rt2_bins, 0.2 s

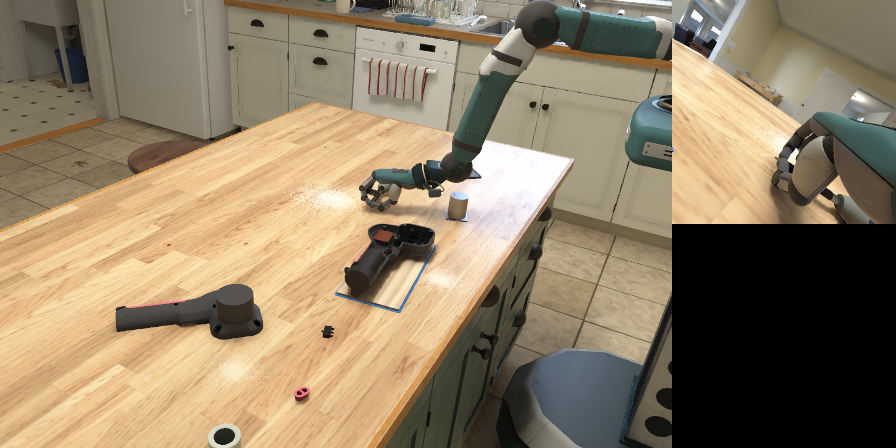R 669 271 12, 42 30 -86, 86 18 48, 0, tips 17 38 106, 19 50 107, 6 45 63. Base. Camera 85 1429 653, 44 -76 -47, -85 -52 4

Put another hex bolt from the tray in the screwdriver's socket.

0 128 128 128 128 128 128 255 129 128 128 128 128 128 128 128 128 128 128 128
